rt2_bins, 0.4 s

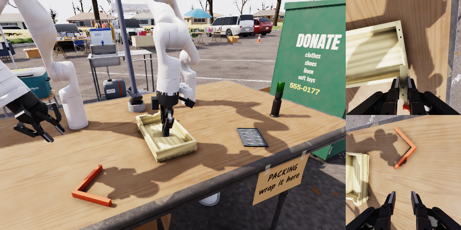R 430 -368 163, 9 40 -91, 10 -91 -39, 33. L 520 -12 126, -2 -10 -99, 98 -19 0, 13. Camera 1073 -218 460, -83 35 -43, 41 91 -4

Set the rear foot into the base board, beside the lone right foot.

0 133 57 112 106 129 143 155 134 126 108 144 126 157 254
